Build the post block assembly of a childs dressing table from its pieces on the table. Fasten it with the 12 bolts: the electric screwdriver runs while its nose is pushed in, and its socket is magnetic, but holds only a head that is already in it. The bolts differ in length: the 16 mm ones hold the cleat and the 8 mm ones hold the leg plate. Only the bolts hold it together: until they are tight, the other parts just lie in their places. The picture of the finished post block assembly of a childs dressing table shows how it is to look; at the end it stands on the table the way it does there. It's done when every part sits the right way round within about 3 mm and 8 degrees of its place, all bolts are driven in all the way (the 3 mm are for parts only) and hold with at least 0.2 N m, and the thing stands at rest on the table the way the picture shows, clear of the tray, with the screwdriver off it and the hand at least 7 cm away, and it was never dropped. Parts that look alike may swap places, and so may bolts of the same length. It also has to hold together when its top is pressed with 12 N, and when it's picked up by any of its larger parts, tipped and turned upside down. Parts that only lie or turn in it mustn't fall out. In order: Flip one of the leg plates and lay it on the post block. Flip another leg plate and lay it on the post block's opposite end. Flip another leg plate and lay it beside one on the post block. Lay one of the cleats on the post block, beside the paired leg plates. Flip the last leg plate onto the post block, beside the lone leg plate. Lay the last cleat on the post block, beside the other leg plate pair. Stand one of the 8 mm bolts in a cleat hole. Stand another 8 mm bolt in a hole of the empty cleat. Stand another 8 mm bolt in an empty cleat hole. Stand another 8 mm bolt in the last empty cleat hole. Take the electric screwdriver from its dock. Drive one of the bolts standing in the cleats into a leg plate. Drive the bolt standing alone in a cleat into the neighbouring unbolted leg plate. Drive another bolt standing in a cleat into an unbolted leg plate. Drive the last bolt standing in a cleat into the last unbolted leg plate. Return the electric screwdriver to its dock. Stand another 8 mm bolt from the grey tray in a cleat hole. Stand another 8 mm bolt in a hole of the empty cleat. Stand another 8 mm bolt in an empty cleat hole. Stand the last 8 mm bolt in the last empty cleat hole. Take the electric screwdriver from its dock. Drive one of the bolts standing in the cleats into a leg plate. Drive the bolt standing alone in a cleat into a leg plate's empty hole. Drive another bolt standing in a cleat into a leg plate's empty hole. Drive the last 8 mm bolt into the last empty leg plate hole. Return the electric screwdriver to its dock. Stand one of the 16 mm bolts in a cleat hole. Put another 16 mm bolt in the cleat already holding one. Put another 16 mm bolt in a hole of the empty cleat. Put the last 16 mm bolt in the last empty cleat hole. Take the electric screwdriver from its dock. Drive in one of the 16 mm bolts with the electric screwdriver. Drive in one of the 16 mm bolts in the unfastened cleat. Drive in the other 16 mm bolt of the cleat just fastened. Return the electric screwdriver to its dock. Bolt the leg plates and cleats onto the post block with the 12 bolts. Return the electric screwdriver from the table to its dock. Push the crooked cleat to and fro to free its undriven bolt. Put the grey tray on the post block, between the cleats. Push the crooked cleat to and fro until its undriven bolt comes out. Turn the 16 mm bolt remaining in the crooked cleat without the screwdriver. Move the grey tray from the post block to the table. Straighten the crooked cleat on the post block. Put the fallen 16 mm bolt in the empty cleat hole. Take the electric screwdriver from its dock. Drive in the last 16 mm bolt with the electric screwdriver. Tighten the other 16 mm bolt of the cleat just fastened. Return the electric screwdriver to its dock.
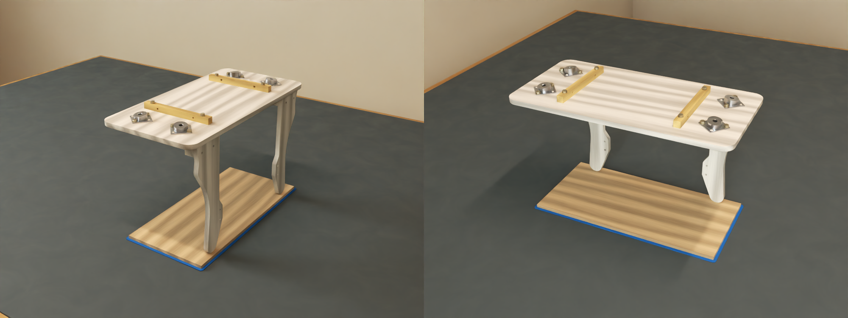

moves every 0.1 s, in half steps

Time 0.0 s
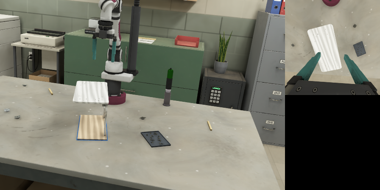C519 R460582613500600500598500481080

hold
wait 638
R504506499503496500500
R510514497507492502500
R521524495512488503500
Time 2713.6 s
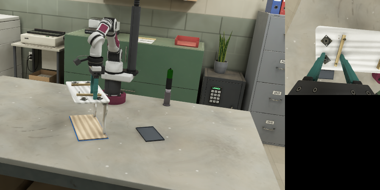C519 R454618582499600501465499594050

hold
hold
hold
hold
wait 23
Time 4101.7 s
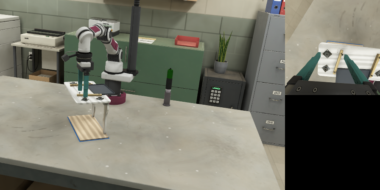C519 R443613575499600501457499590080

R500520500
R499520498
R499516498
R500510500
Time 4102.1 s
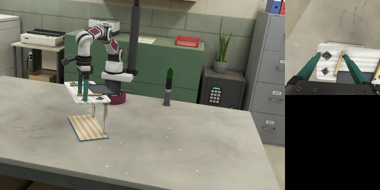C519 R443617575499600501457499590080

R500504500
hold
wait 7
R500500500500500500492
hold
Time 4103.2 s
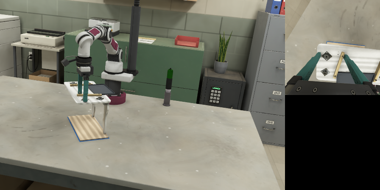C519 R443618575499600501457499590080

hold
hold
R502500499500500500481
hold
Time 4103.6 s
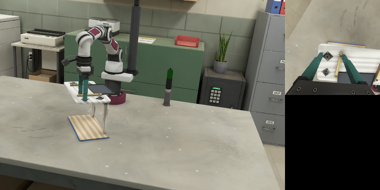C519 R443617575499600500458500591065

R501504502
R500504500
R500502500
R502502499
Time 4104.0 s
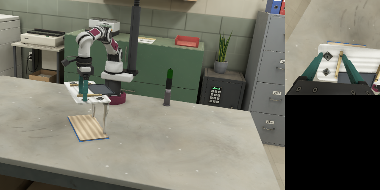C519 R443618574499600500458499591065

hold
R500502497
hold
hold
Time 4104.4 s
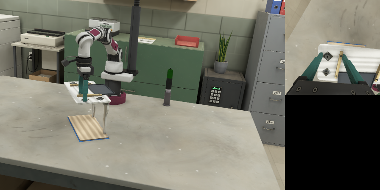C519 R443618574499600501458499591065

hold
hold
hold
hold
